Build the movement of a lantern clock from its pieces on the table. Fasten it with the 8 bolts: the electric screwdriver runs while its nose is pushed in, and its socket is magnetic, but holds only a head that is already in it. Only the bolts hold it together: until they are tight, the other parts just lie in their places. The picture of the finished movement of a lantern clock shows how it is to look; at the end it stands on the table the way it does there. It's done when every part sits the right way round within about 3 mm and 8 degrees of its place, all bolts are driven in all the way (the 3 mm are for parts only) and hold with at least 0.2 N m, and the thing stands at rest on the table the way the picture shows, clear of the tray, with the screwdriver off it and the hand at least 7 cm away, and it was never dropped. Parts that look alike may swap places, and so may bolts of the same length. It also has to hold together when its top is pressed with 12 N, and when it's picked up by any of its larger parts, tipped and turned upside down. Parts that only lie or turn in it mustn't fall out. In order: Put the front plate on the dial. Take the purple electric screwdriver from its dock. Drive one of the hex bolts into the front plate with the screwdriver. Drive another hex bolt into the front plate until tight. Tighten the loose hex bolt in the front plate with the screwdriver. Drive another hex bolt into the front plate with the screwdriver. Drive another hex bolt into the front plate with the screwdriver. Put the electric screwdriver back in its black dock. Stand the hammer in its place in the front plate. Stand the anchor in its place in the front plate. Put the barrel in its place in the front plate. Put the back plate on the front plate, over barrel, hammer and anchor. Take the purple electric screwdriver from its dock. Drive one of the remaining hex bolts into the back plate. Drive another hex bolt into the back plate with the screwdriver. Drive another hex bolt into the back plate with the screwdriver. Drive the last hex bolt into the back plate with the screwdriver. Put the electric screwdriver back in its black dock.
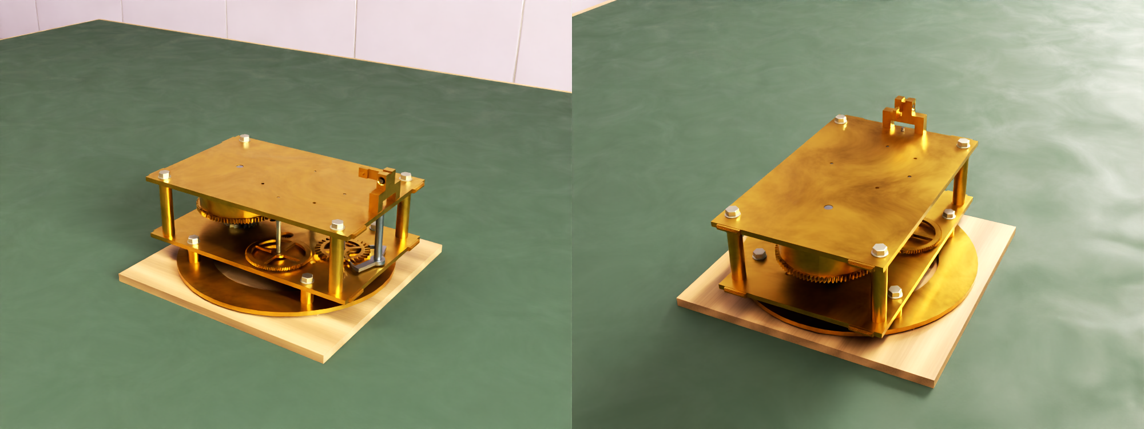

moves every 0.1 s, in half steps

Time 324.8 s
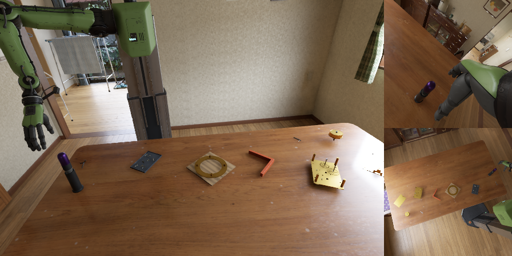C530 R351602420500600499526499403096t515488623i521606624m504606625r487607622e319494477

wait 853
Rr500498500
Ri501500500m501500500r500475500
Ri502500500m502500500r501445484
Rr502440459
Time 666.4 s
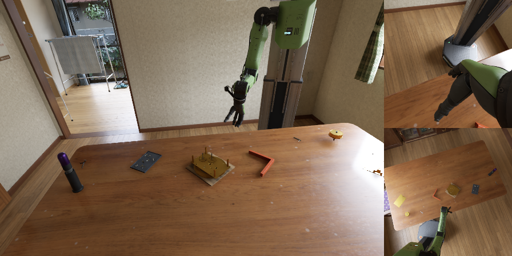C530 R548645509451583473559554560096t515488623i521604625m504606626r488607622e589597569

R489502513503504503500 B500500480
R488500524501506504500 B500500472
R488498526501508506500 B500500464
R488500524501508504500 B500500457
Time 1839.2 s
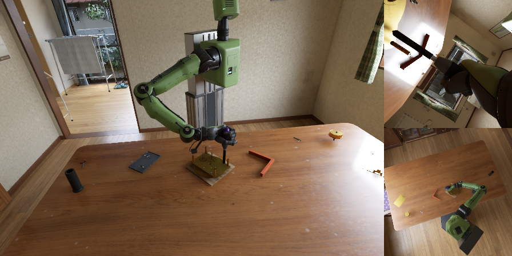C530 R543624429581506441559503581000t535565602i520537569m505536568r491534562e441583478

R498504499
R498506499500502498500
hold
hold
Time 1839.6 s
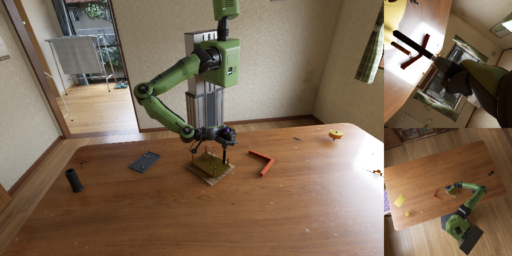C530 R543625429581506441559503581000t535565602i520537569m505536568r491534562e441583478

hold
hold
R498506500500502498500t499504497
hold
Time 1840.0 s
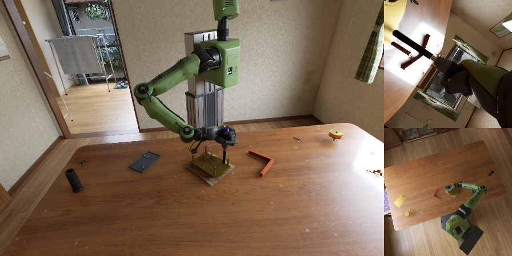C530 R543625429580505441559503581000t535565602i520537569m505536568r491534562e441584478

Rm501507490r498510491
hold
hold
R498506500500502498500m500507490
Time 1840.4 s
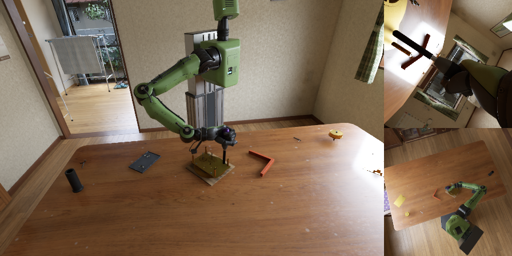C530 R543625429580505441559503580000t535565602i520537568m506536568r490533562e441584478

Rr499510492
R500504498
R500504498
Rr500510491
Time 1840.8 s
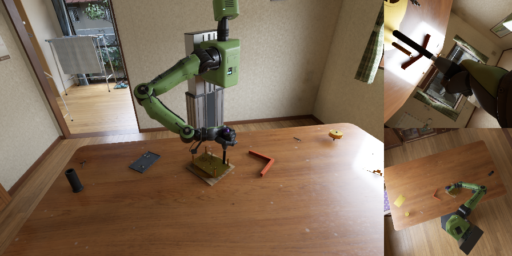C530 R543625429580505441559503580000t535565602i520537569m506536568r490533562e441584478

R498506499500504500500
hold
hold
hold
Rr499510492
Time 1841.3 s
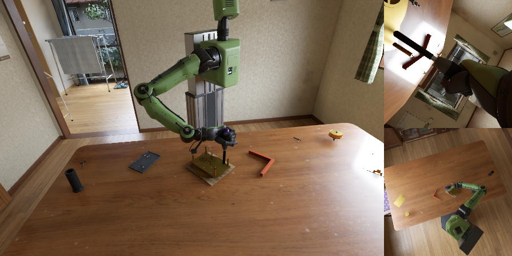C530 R543625429580506440560503580000t535565602i520537569m506536568r491533562e441584478

R498506500500502498500
hold
R498506499
hold
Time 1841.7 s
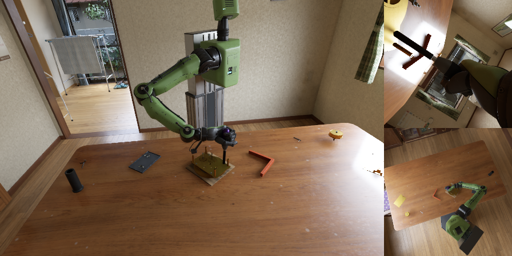C530 R543626429579506439561504580000t535565602i520537569m506536568r491533562e441584478

hold
R498506499499504496500
hold
Rm500507490
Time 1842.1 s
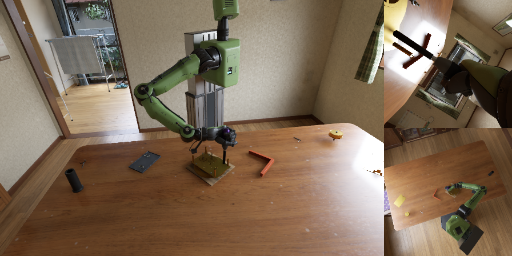C530 R543626429579506439561503579000t535565602i520537569m506536568r491533562e441585479

R496508499
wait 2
Rt498504498
hold
Ri502508488
R496508499499502496500
hold
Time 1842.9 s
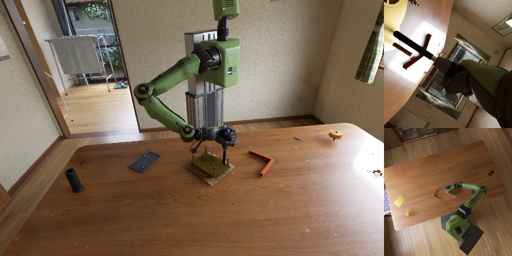C530 R543626429579507439561504579000t535565602i520537569m505536568r491533562e441584478

Rt499504497
hold
hold
hold
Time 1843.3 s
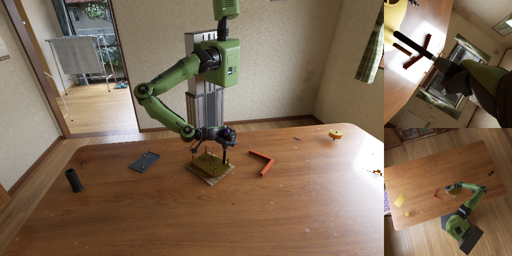C530 R543626429579507439561504579000t535565602i520537569m505536568r491533562e441584478

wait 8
R496506499
R496504499499500496500
R496502499499498496500
R496498501499496496500
R499494502499494496500i501508487m500507491
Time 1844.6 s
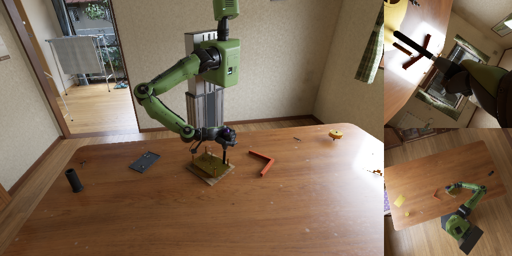C530 R543625429580506440560503580000t535565602i520537569m506536568r491533562e441583478

R499492504499494496500
R499492502500494498500
R501488504500492498500
R503476505500488500500
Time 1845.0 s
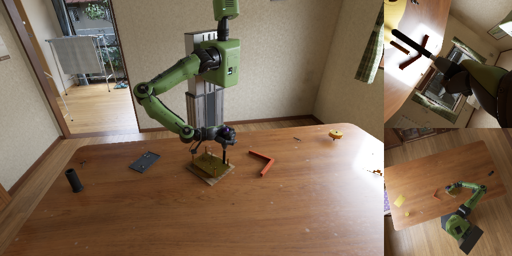C530 R543624429583505444556503583000t535565602i520537569m506536568r491533562e441582477

R506464507500480500500
R506456509500476502500
R506452509500474502500
R506458507500480500500
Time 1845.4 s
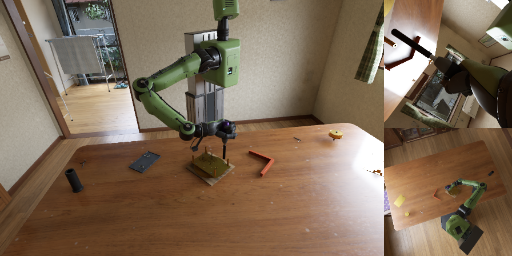C530 R545615431591505458542503591000t535565602i520537569m506536568r491533562e443574471

R503470505500486500500
R501484504
Rt499503498
hold
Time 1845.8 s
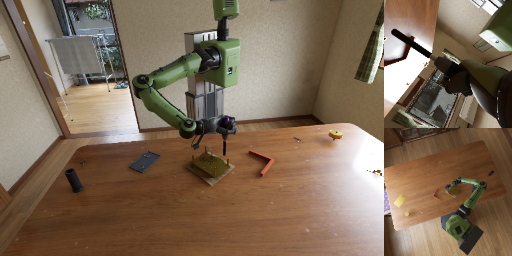C530 R545611432593504464536503593000t535565602i520537569m506536568r491533562e443571469

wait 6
Rm499507490
hold
hold
hold
hold
Rm500507490
hold
R502498501
hold
hold
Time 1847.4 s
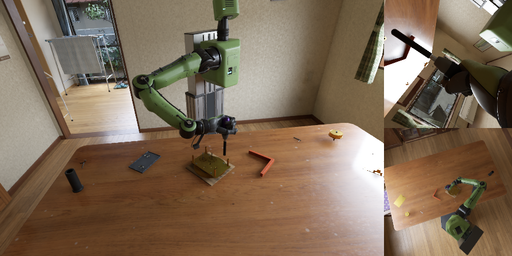C530 R545611432593504464536503593000t535565602i520537569m506536568r491533562e443571469

hold
hold
hold
Rm500507490
hold
hold
hold
Rt499504498
hold
hold
hold
hold
Rt498504498
hold
hold
Rm501507490
hold
hold
hold
hold
Rm500507490
hold
Rt499504497
hold
Rm499507490
hold
hold
hold
hold
hold
hold
hold
hold
hold
hold
hold
Rm500507491
hold
hold
hold
hold
hold
hold
hold
hold
hold
Rm501507490
hold
hold
hold
Rm500507490
hold
hold
hold
hold
Rm499507490
hold
hold
hold
hold
hold
hold
hold
hold
Rm500507490
hold
hold
hold
hold
hold
hold
hold
hold
hold
Rt498503498
hold
hold
hold
hold
hold
Rm501507490
hold
Rr499510493
hold
hold
Rm500507490
hold
Rr499510492
hold
Rt499504498m499507490
hold
hold
hold
hold
hold
hold
hold
Rm500507490
Rr499510491
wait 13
Rm501507490
hold
Rt499504497
Rr498510492
hold
Rm500507490
Rr499510492
hold
hold
Rm499507490
hold
hold
hold
hold
hold
hold
hold
Rt499503498
Rr500510492
Rm500507491
hold
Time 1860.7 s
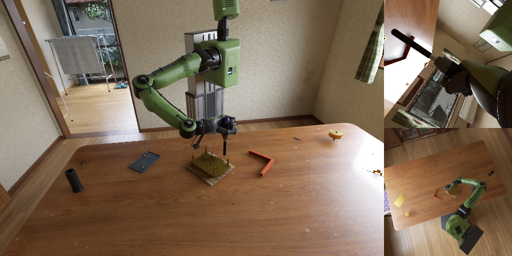C530 R545611432593504464536503593000t535565602i520537569m505536568r491533562e443571469

R500492500
R500478500r499510492
R500464502e500466500
R500460502e500462498
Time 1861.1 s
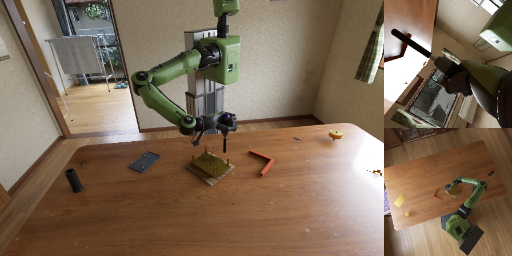C530 R545606432593504463537503593000t535565601i520537569m505536568r491533562e443567469

R500468502
R500484500
hold
Rt498503499
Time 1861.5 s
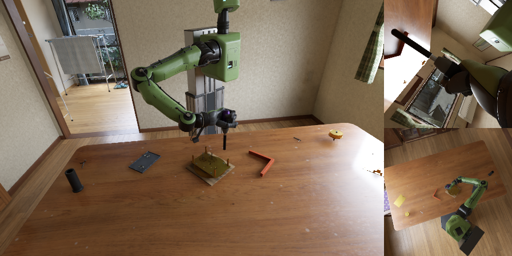C530 R545603432593504463536503593000t535565602i520537569m505536568r491533562e443563469

Rm501507490
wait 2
Rm500507490
hold
Rr498510492
hold
Rt499504497 B493500500
B479500500
